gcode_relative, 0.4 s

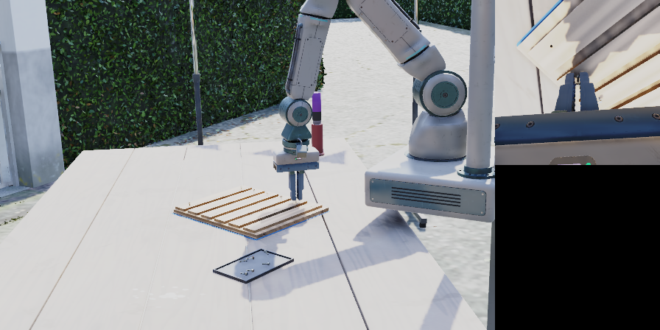R 375 175 39, 4 -4 -100, 74 68 0, 6. Base. Camera -452 1706 574, 52 -82 -25, -85 -53 -4

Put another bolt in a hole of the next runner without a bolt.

G91 G1 X-3.9 Y6.4 Z-2.4 A-10.9 B-9.8 C1.0 S0.0
